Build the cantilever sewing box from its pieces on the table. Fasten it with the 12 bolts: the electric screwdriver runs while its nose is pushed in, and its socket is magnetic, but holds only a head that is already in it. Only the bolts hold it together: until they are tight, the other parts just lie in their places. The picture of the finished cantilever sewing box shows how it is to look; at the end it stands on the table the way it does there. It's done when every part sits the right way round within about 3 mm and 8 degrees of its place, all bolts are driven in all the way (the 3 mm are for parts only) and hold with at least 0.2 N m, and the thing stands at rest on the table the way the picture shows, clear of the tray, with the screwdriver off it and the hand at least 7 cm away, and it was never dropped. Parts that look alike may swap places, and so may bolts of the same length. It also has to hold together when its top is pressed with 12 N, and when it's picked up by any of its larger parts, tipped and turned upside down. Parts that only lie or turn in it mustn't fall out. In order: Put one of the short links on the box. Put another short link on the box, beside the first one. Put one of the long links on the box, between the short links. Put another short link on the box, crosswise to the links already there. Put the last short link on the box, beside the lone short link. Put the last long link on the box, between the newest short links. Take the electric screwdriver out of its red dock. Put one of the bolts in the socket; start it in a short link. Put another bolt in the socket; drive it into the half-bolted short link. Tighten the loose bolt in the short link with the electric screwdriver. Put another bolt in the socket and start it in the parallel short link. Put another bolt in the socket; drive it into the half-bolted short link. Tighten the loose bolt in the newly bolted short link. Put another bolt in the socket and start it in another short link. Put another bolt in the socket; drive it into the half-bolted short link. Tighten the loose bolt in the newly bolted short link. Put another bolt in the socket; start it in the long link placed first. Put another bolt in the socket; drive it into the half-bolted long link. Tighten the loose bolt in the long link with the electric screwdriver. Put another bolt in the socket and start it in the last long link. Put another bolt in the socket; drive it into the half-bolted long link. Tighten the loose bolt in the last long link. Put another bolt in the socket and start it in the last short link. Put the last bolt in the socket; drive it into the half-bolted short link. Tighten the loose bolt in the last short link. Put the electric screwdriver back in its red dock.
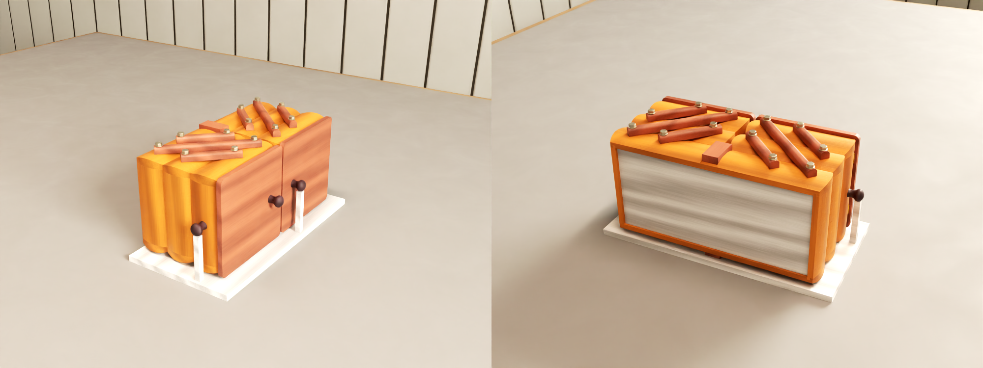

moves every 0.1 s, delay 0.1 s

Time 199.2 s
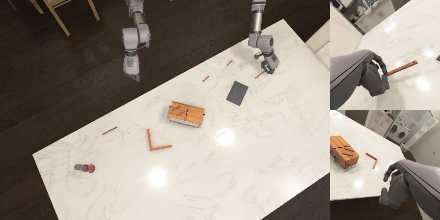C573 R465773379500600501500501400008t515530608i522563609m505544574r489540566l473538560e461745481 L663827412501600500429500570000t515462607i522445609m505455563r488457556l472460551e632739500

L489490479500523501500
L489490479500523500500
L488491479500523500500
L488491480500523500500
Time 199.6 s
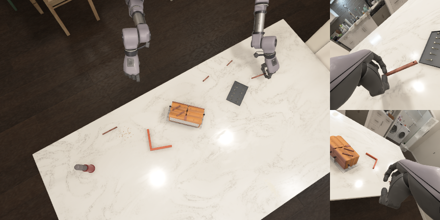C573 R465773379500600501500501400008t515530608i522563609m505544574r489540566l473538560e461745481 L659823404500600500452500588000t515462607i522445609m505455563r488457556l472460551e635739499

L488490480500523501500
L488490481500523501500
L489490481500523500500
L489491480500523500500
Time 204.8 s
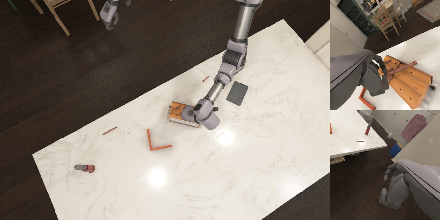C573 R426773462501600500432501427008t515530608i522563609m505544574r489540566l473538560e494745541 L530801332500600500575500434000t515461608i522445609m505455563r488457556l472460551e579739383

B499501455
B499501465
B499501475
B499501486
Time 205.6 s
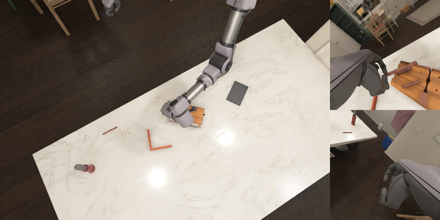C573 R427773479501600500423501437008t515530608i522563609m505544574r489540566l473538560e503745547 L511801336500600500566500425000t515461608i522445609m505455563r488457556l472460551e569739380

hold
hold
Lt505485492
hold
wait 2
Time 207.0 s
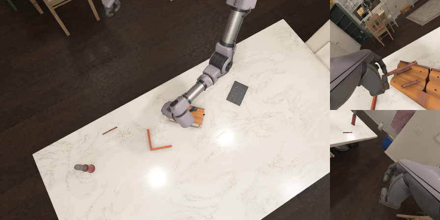C573 R427773479501600500423501437008t515530608i522563609m505544574r489540566l473538560e503745547 L512801336499600500566500425000t515461608i522445609m505455563r488457556l472460551e570739380

L504510500
L503511499
L500509499
L500507500
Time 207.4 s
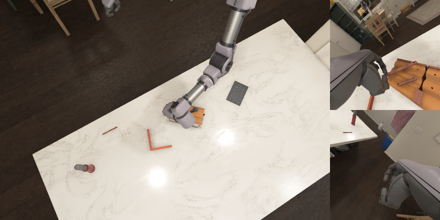C573 R427773479501600500423501437008t515530608i522563609m505544574r489540566l473538560e503745547 L513805336500600500566500425000t515461608i522445609m505455563r488457556l472460551e569739380

L500504500
L500502500
hold
hold
Lt505485491
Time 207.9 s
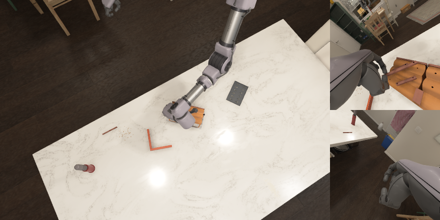C573 R427773479501600500423501437008t515530608i522563609m505544574r489540566l473538560e503745547 L513807336499600500566500425000t516461608i522445609m505455563r488457556l472460551e568739380

hold
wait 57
L501503500501500499500
L501506500
L501510500501500499500
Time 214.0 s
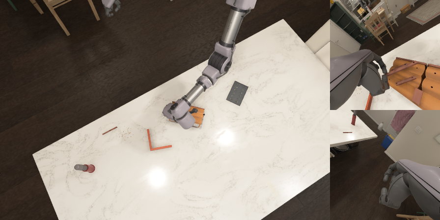C573 R427773479501600500423501437008t515530608i522563609m505544574r489540566l473538560e503745547 L513808336500600501566500425000t516461608i522445609m505455563r488457556l472460551e568739380

L502512499501500498500
L502511499
L501509500
L500506501
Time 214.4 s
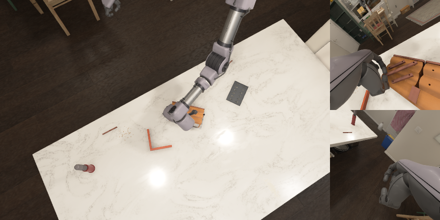C573 R427773479501600500423501437008t515530608i522563609m505544574r489540566l473538560e503745547 L514813336502600502566500425000t516461608i522445609m505455563r488457556l472460551e564737379

L499505501
hold
L500502500t504489494i499512492
Lt502496498i500504497
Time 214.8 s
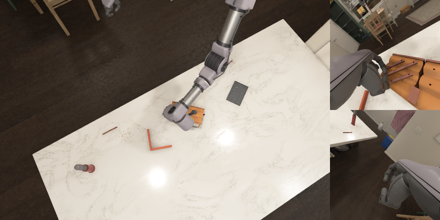C573 R427773479501600500423501437008t515530608i522563609m505544574r489540566l473538560e503745547 L514814336502600502566500425000t516462608i522445609m505455563r488457556l472460551e564737379

Lt500501500i500499500
hold
Lt500502500i500499500
Li500498500
Lt500503500i500498500
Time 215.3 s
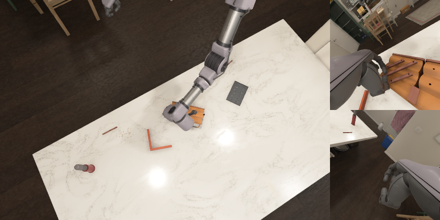C573 R427773479501600500423501437008t515530608i522563609m505544574r489540566l473538560e503745547 L514814336502600502566500425000t516463608i522444609m505455563r488457556l472460551e564737379

Lt500503500i500498500m500501505r500502504l500501503
Li500498501m500502507r500501505l501503505
Lm500502508r500500506l501502506
L500498500t500501501m500500506r500501506l500501505
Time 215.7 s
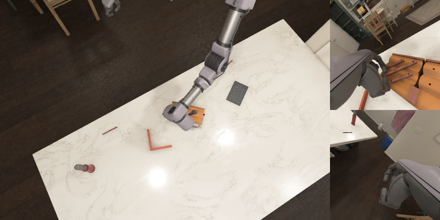C573 R427773479501600500423501437008t515530608i522563609m505544574r489540566l473538560e503745547 L514814336502600502566500425002t516466608i522441609m505457568r488459560l473462554e564737379

L499494499m500499504l500500504
L498490498t500502500i500498500r500501503
L496485497
L495480497m500500501r500500501
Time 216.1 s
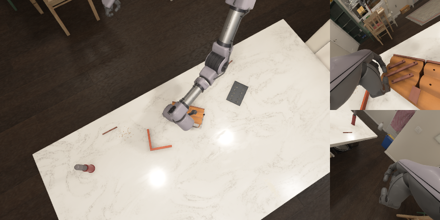C573 R427773479501600500423501437008t515530608i522563609m505544574r489540566l473538560e503745547 L514812336502600502566500425004t516467608i522440609m505456573r489460565l473462559e564737379

L495481497t500501500i500499500
L496484497
L498491498
hold
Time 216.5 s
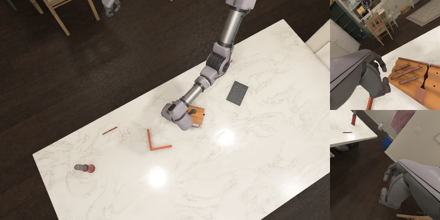C573 R427773479501600500423501437008t515530608i522563609m505544574r489540566l473538560e503745547 L511804334502600502566500425006t516468608i522438609m505456574r489460566l473462559e565737378

hold
hold
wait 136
R500503500502497499500 L500497501
R499506501504494499500 L500494503501499500500
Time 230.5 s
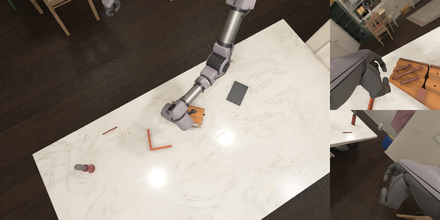C573 R427774479501600501423501436008t515530608i522563609m505544574r489540566l473538560e503745547 L512804334502600502566500425006t516468608i522438609m505456574r489460566l473462559e566737378

R499513502507488498500 L500490510504495499500
R499520505510483497500 L500488518507490498500
R499525506511478495500 L500489530510485498500
R498528507512475494500 L500490540513480498500
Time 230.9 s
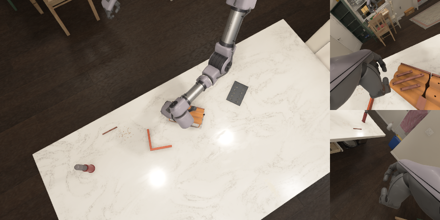C573 R427780481503599512437512423008t515530608i522563609m505544574r489540566l473538560e498745545 L511799340504600509573503432006t516469608i522438609m505456574r489460566l473462559e573741382

R498529508511474494500 L500492546516478498500
R499530508509473494500 L502494546517477497500
R499531509506472494500 L502494546517476497500
R498531510504472494500 L500493547517476497500
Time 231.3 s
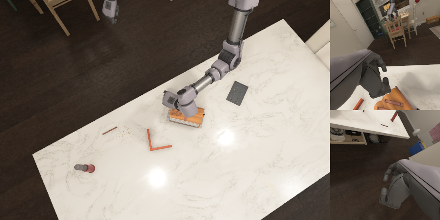C573 R426791484505596527467527410008t515530608i522563609m505544574r489540566l473538560e493746542 L512796357502596528589511456006t516469608i522438609m505456574r489460566l473462559e584745390

R499532511501472493500 L500494548517476497500
R499532510499472493500 L501495546517477498500
R499533510496472494500 L501495546516477498500
R499534510493471494500 L501494548517476497500
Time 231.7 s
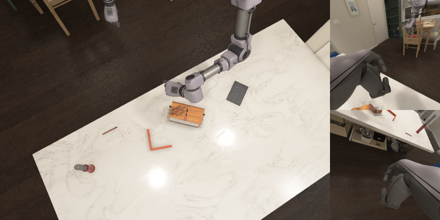C573 R425806489502595530514530406008t515530608i522563609m505544574r489540566l473538560e486745538 L512792380491586551599512496006t516469608i522438609m505456574r489460566l473462559e601748408

R499533512490473495500 L501493549517476497500
R498533513488474496500 L502494549517476497500
R499531513487477497500 L503495546515478497500
R500528512486479497500 L503496542514480497500
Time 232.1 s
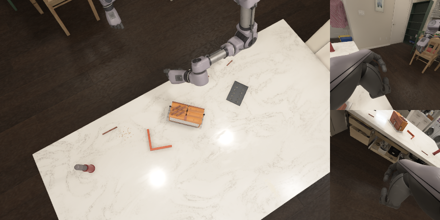C573 R425819493500598519547516413008t515530608i522563609m505544574r489540566l473538560e480744536 L511789398478574563596505528006t516469608i522438609m505456574r489460566l473462559e607748425

R500520509489484499500 L502496532511485498500
R500513505492490500500 L501497521507490499500
R500507502496495500500 L501498511503495499500
L501500504501498500500
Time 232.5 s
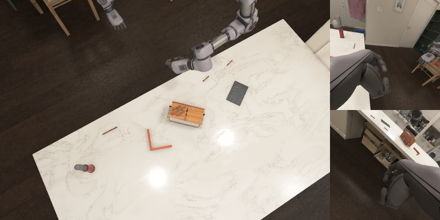C573 R425828496500600502566501425008t515530608i522563609m505544574r489540566l473538560e474743532 L512787412465565567587496549006t516469608i522438609m505456574r489460566l473462559e608745447

L500500500
R501500499500500500500
R501500500
hold
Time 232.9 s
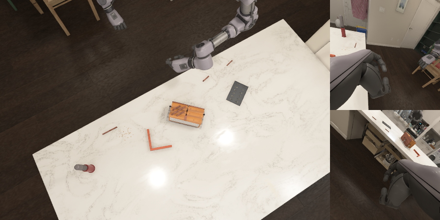C573 R425828496500600501568501426008t515530608i522563609m505544574r489540566l473538560e474743532 L512787413463564567586496551006t516469608i522438609m505456574r489460566l473462559e608745449

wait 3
B500501500
B499505499
B497511498
B495518498
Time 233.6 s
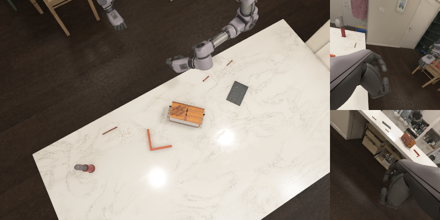C573 R427828495500600501567501426008t515530608i522563609m505544574r489540566l473538560e476743531 L513787412464564567586496551006t516469608i522438609m505456574r489460566l473462559e610745447

B494525497
B492531496
B491537494
B489542494
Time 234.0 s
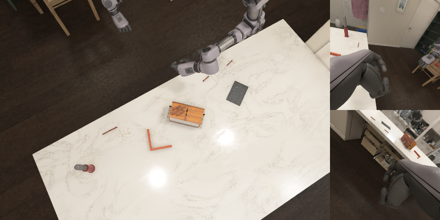C573 R436828490500600501567501425008t515530608i522563609m505544574r489540566l473538560e483743527 L521787406464564568587496550006t516469608i522438609m505456574r489460566l473462559e617745442

B488547493
B487553493
B486557492
B484562491
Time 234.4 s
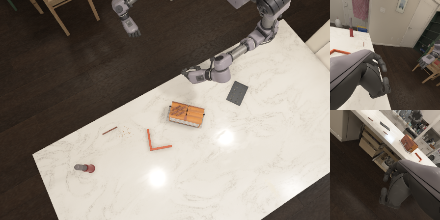C573 R455828479500600501565501424008t515530608i522563609m505544574r489540566l473538560e505743513 L539787392466564569588496548006t516469608i522438609m505456574r489460566l473462559e637745424

B484564491
B483568490
B483571490
B482572490
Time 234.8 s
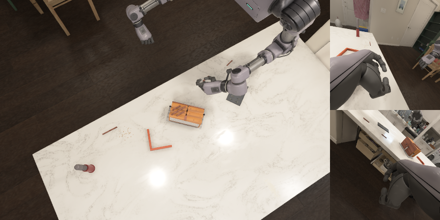C573 R475828466500600501563501422008t515530608i522563609m505544574r489540566l473538560e523743501 L557787378467564569589496546006t516469608i522438609m505456574r489460566l473462559e653745410

B482574490
B481574489
B482574489
B481575489
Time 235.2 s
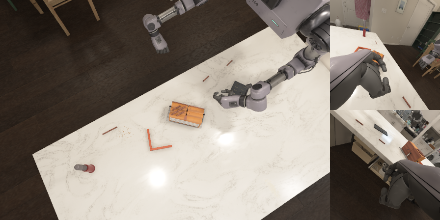C573 R503828447500600501560501420008t515530608i522563609m505544574r489540566l473538560e555743479 L582787356470564571590496543006t516469608i522438609m505456574r489460566l473462559e681745383

B482573490
B482571490
B483568491
B484566491
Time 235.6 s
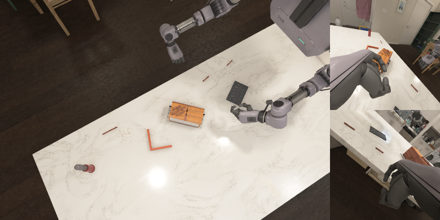C573 R527828430500600501558501418008t515530608i522563609m505544574r489540566l473538560e580743460 L603787337472564571592496540006t516469608i522438609m505456574r489460566l473462559e703745360

B485563491
B485558491
B486554492
R500500501 B487549493
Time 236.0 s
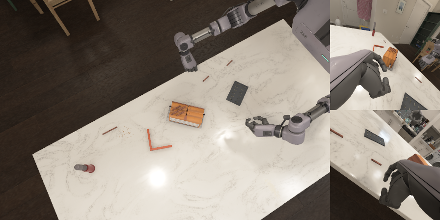C573 R547828415500600501556500417008t515530608i522563609m505544574r489540566l473538560e600743444 L620787320474564572593496538006t516469608i522438609m505456574r489460566l473462559e721745341

B489545494
B490540495
B492533495
B493527496
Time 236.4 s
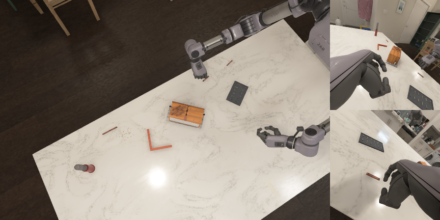C573 R560828405500600501555500416008t515530608i522563609m505544574r489540566l473538560e614743432 L632787308475564572593496536006t516469608i522438609m505456574r489460566l473462559e733745328

B495521497
B496515498
B498508499
hold
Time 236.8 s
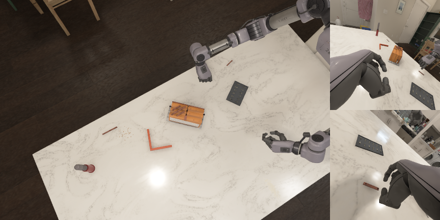C573 R565828400500600501554501416008t515530608i522563609m505544574r489540566l473538560e618743428 L636787304475564573593496535006t516469608i522438609m505456574r489460566l473462559e737745323

hold
hold
hold
hold
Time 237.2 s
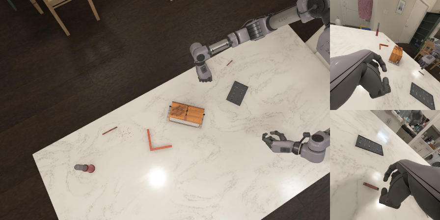C573 R565828401500600501554501416008t515530608i522563609m505544574r489540566l473538560e619743428 L636787304475564573593496535006t516469608i522438609m505456574r489460566l473462559e737745323

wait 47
R501501501
R503504504501500501500
R507508508502500502500
R512513511503500502500
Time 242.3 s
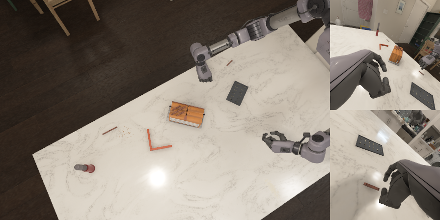C573 R566829402500600502554502416008t515530608i522563609m505544574r489540566l473538560e620743429 L636787304475564573593496535006t516469608i522438609m505456574r489460566l473462559e737745323

R515516512503500503500
R513517510503500503500
R510516507502500502500
R505515503
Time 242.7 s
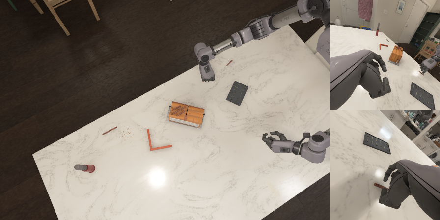C573 R571836406496600506554507416008t515530608i522563609m505544574r489540566l473538560e625744430 L636787304475564573593496535006t516469608i522438609m505456574r489460566l473462559e737745323

R503512501
R501508499
R500505499t500502500i500498500
R499503500t500503499m500500499r500500499
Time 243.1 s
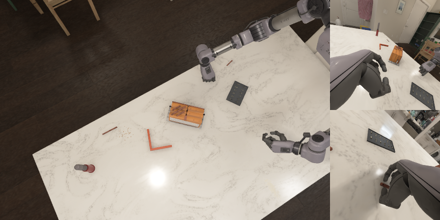C573 R572840407496600506554508416008t515530608i522563609m505544574r489540566l473538560e624745428 L636787304475564573593496535006t516469608i522438609m505456574r489460566l473462559e737745323

R499502501t501506498i500496498m500500497r500500497l500500498
Rt501508497i500494497
Ri500494498m500500497r500500497l500500497
Rt499496502i500503502m500499500r500500499l500500499
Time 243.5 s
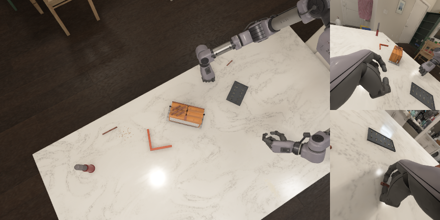C573 R572841407496600506554508416000t516537606i522557607m505544572r489540564l473538558e623745427 L636787304475564573593496535006t516469608i522438609m505456574r489460566l473462559e737745323

Rt499495502i500503502m500500503r500500503l500500502
Rt500499501i500500501m500500502r500500502l500500501
Rt501506498i500495499m500500497r500501498l500501498
Rt501508497i499493498m500500497r500500497l500500497
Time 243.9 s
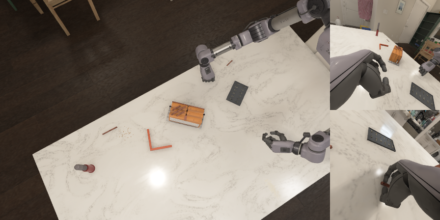C573 R572841407496600506554508416002t515534608i522558608m505543573r489540565l473538558e623745427 L636787304475564573593496535006t516469608i522438609m505456574r489460566l473462559e737745323

R500500500t501507498m500500497r500500497l500500498
Ri500495498m500500497r500500497l500500498
Ri500494498m500500497l500500498
Rt501505498i500494497m500500497r500501497l500501498
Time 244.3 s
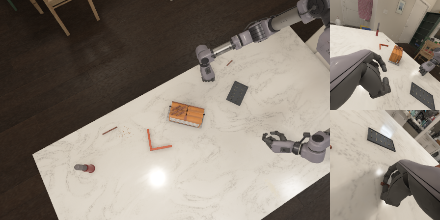C573 R572841407496600506554508416000t516538607i522556608m505543568r489541560l473538555e623745427 L636787304475564573593496535006t516469608i522438609m505456574r489460566l473462559e737745323

Rt501506498i500493497m500500497r500501497l500501498
Rm500500497l500501498
Rt501505498i500494497m500500497r500501498l500501498
Rm500501498
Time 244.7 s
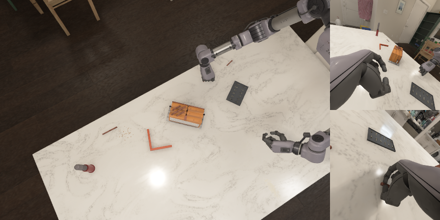C573 R572841407496600506554508416000t516538607i522555609m505544565r488542557l473539552e623745427 L636787304475564573593496535006t516469608i522438609m505456574r489460566l473462559e737745323

Rt501504499i500495498r500501499l500501499
Rt501505498i500494497m500501499
Ri500495497
Rt501502499i500498499
